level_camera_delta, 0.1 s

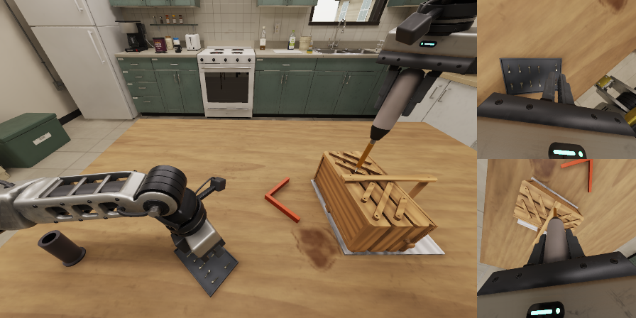R 306 129 330, 9 99 9, -69 0 72, 36. L -49 400 178, 32 95 0, 58 -19 -79, 7. Base. Camera 486, 0 62 78, 100 0 0

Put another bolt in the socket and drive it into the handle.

R505509501500500500490 L479525479497486524501 B500500500
